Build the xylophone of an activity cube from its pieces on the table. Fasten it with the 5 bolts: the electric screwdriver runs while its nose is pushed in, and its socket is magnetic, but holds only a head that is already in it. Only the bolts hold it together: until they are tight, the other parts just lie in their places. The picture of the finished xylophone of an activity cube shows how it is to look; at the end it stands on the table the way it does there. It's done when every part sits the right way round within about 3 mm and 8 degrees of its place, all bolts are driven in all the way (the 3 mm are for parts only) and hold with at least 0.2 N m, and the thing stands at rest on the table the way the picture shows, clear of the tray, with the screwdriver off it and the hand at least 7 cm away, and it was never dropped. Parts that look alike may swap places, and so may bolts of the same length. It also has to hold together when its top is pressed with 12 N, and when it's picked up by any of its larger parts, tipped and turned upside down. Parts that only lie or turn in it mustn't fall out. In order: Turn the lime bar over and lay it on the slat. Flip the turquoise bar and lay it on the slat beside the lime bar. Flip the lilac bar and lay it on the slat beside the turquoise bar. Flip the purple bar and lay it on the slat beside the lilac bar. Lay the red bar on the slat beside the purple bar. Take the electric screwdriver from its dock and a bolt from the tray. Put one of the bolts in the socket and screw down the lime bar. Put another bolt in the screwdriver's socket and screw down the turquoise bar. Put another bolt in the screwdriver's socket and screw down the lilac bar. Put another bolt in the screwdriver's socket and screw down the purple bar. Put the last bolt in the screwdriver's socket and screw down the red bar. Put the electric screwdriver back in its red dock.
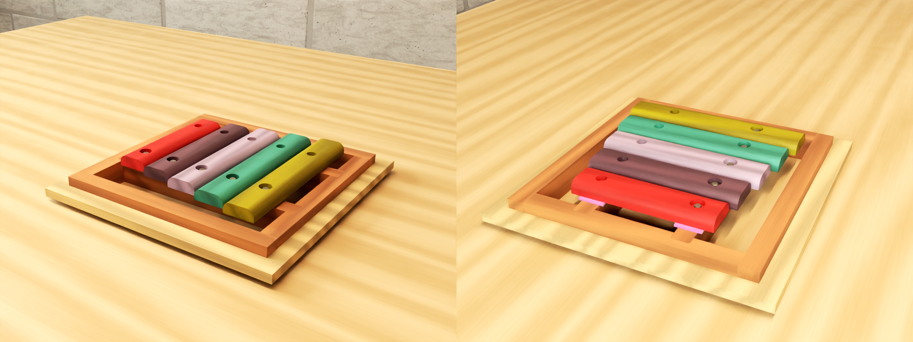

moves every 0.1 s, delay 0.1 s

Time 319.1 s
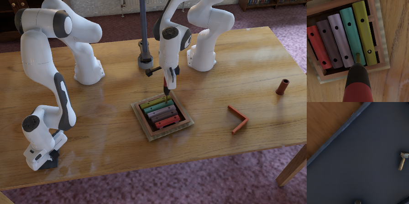C551 R380786396500600500556500583002e392651474 L519735474500600500484500599035e574622558

R501482500500501500500
R503476502500502500500 L501504501
R512475505501507498500
R522481510502513496500
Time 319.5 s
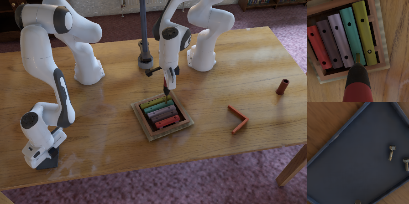C551 R381780397500600500557500582002e393647478 L519735474500600501484500599035e574622558

R535485514502519494500
R544488518503524492500
R549489520505527491500
R550491522506527491500 L501504500
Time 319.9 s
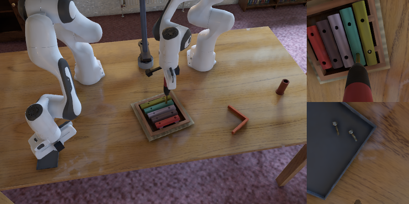C551 R394773402509600501577493563002e397641484 L519736474500600500484500599035e574622558

R550491523507527492500
R551491523508527491500 L500504500
R552491522509527491500
R554491521509527492500
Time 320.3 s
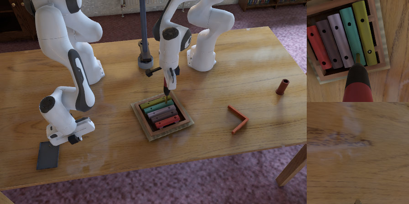C551 R415769412522597504594477526002e403636491 L519736473500600501484499599035e574622558

R554492521510526492500
R552494522511526492500 L501504501
R549496522512526492500
R550496522513525492500
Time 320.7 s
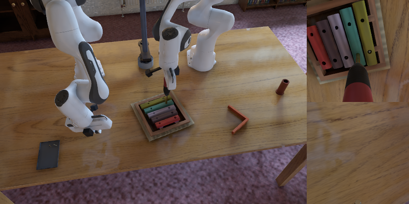C551 R438766421536593506592466483002e408633495 L519736473501600501484499599035e574623558

R550497521514525492500 L500504500
R550497521515524493500
R551499522515524493500
R552501522516524493500
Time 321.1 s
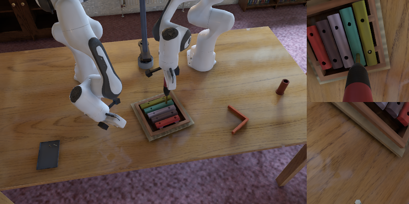C551 R459764430548587508574464443002e413632497 L519736473501600501484499599035e573623558

R552503523517523493500
R552503522518522493500 L500504501
R552503521518521493500
R550504520518520493500
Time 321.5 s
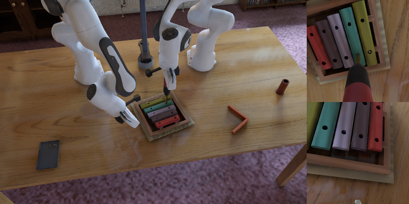C551 R481765439560580510545477414002e418634496 L519736473501600501484499599035e573623558

R543504517516518494500
R535505513513514496500 L500504500
R529508510509508497500
R525514507505504498500e508516482
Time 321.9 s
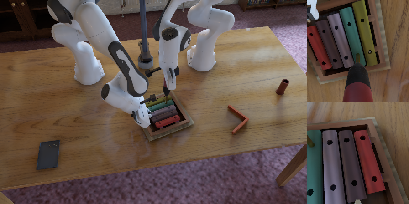C551 R500767446568572510519496402002e423638491 L519736474501600501484500599035e573623558

R519515504
R512513503
R506509502
R501508501
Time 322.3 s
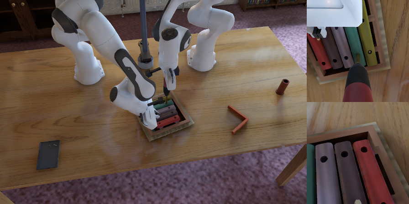C551 R508772449570570511515501401002e427644485 L519736473501600501484499599035e573623557

R499505500
R499503500
R500502500 L501504501
hold
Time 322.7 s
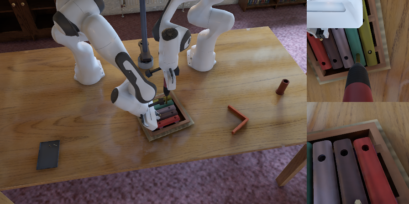C551 R508775449570570511515501401002e427646484 L519736473501600501484499599035e573623557

R500501500
R500501499
R500502499
R500502500
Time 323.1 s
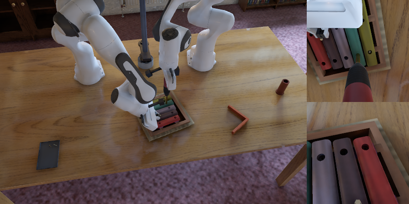C551 R508775449570570511515501401002e427646483 L519737474500600500484500599035e573623557

R500502501
hold
R500502501
hold
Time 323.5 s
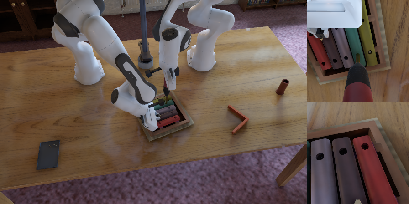C551 R508776449570570511515500401002e427646483 L519737474500600500484500599035e573623557

hold
hold
hold
hold
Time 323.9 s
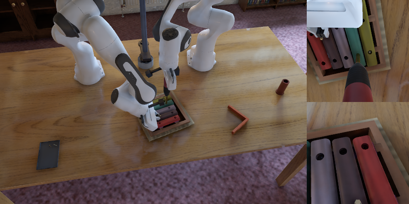C551 R508776449570570511515500401002e427646483 L519737474500600500484500599035e573623557

hold
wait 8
L501502500
L501499500
L501495500
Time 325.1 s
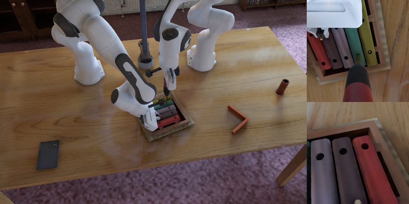C551 R508776449570570511515500401002e427646483 L519736474500600501484499599035e573623558

L500492501
L500488500
L500484500
L500482500
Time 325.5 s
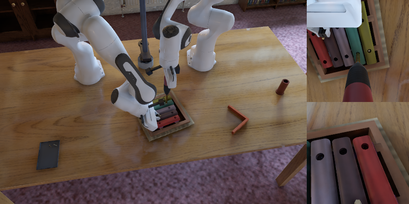C551 R508776449570570511515500401002e427646483 L519732474500600500484500599035e575622561

L500475500
R499500500 L500471500
R496495500 L499473500
R490488499 L499477499
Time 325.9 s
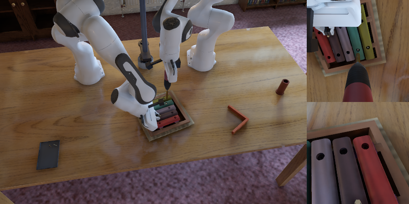C551 R508775449570570511515501401002e427646483 L519723474500600500484500599035e577622565

R484480497500500499500 L500479499
R478477497501500496500 L500479499
R473479496502500491500 L500479500
R466483496503499486500 L497481498
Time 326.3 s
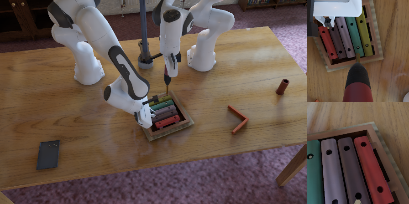C551 R499766448574566511515500401002e421638490 L519713474500600500484500599035e579622570

R457486496504499480500 L491485495
R450488496504500477500 L482488491
R446491496505500475500 L471489487
R449494497505500476500 L462490482
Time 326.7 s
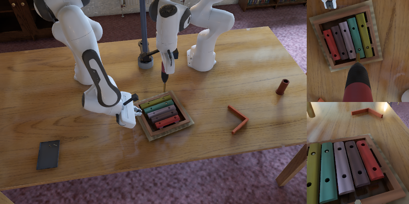C551 R483762446588545513515500401002e411636491 L514708471500600500484500599035e578622568

R456497498504500479500 L456491478
R467499499503499483500 L454491476
R478500500502499488500 L453492474
R488500500501500493500 L453494473
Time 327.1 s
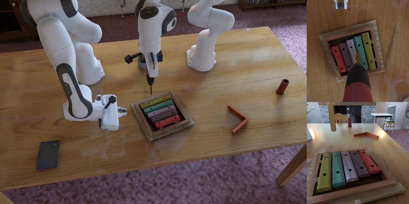C551 R466760446597519515515500401002e399641484 L495705462501600501484500599035e570623554

R496500500501500497500 L454497474
L455499476
L459501478
L466503481
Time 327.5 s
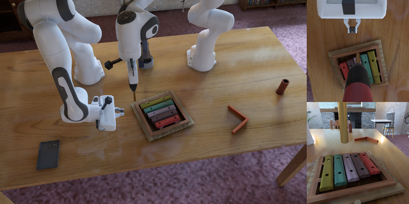C551 R464760446598515515515500401002e396643482 L474704450501600501484500599035e558632533

R500500500 L474505486
L480508492
L486509495
L491508498
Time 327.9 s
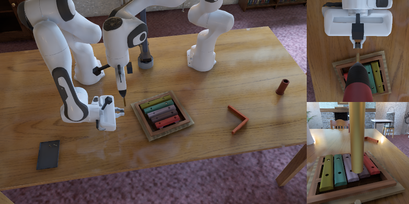C551 R464760446598515515515500401002e396643482 L465707446501600500484500599035e553636527

L496503500
hold
hold
hold
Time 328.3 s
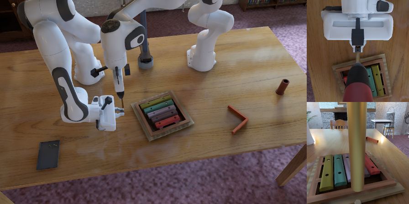C551 R464760446598514515515500401002e396643482 L464708446500600500484500599035e552638525

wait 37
L500503499
L500508499
L500511500
L500509500e497501501
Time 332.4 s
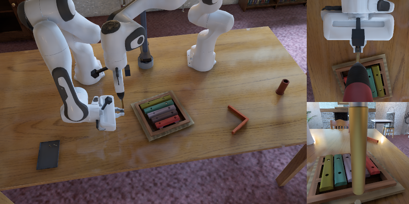C551 R464760446598515515515500401002e396643482 L464710445500600500484500599035e552638525

L500507500
L501506500
L501505500
L500505499
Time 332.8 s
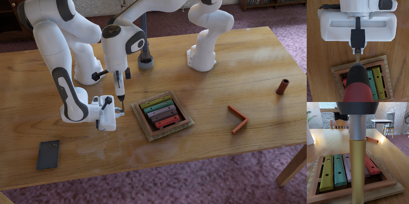C551 R464760446598515515515500401002e396643482 L464714445500600500484500599035e551638525

L500505500
R500498500 L500506500
hold
hold
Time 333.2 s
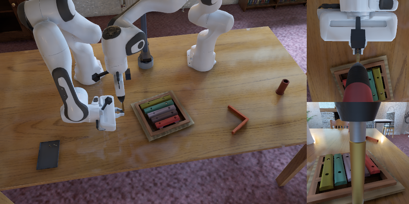C551 R464761446598515515515500401002e396643482 L464715445500600500484500599035e551639525

L501503500
L501502500
L501500500
L501499500
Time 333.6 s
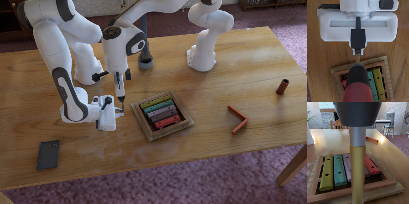C551 R464760446598514515515500401001e396643482 L464715445500600500484500599035e551639525

hold
L500500500
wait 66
R500500500500500500514
hold
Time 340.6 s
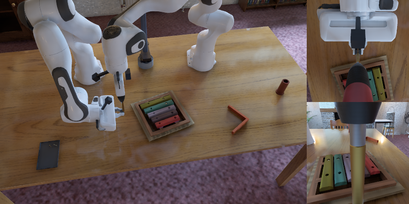C551 R464760446598515515515500401002e396643482 L464715445500600500484500599035e551638525

hold
hold
hold
hold
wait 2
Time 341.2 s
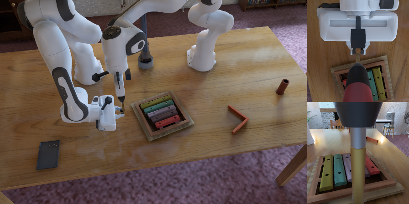C551 R464760446598515515515500401016e396643482 L464715445500600500484500599035e551639525

R498500500 L500497500
R493499499 L501493501
R485498497 L504491502
R476497495498500501500 L513493505
R470497493495499502500 L524497508
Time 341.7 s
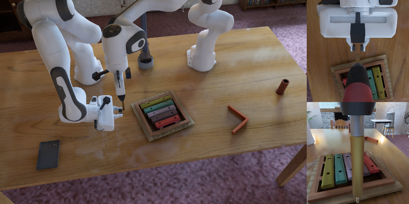C551 R461760445598515515515500401016e395642483 L464713446500600500484500599035e551638526

R470497492490498504500 L535499513
R472498491483496507495 L544502517
R470499489477494510500 L550504517
R468501487472492512500 L553505516
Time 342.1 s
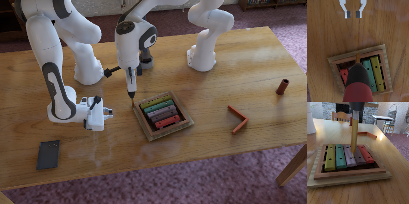C551 R449759442596523515518487403014e393639487 L478713451500600500485500599035e559631535

R465502486470490513500 L554507516
R464502486470487514500 L553509517
R462503485471485514500 L551512517
R463504485472484514500 L548513516
